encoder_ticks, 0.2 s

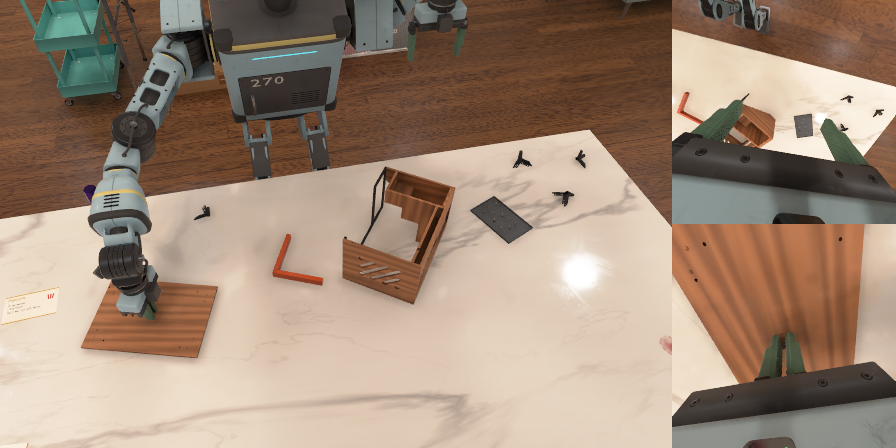R joints 109 29 -108 29 -73 73 105, 661 -426 27, 0 1 -100, -95 30 0, 7. L joints 42 121 18 125 134 -97 39, 297 360 400, 0 0 -100, 0 100 0, 110. Torso joints 399. Base. Camera 1360 -110 1082, -63 13 -76, 21 98 -1
3289,2382,814,2377,1217,2876,3248,7,2526,3423,2253,3472,3575,946,2492,110,399,0,0,2048

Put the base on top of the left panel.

3293,2385,813,2385,1216,2877,3252,0,2527,3423,2253,3472,3575,945,2492,110,399,0,0,2048
